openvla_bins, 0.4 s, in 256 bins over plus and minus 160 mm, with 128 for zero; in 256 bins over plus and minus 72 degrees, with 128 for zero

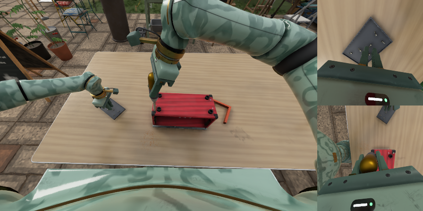R -21 -55 356, -34 56 75, -16 -83 54, 34. L -296 9 647, 4 54 84, -12 84 -54, 11. Base. Head 0 57. Camera 590, 0 -54 -84

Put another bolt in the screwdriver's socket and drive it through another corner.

128 129 129 128 128 128 55 125 129 134 128 127 131 26 128 128 128 128 128
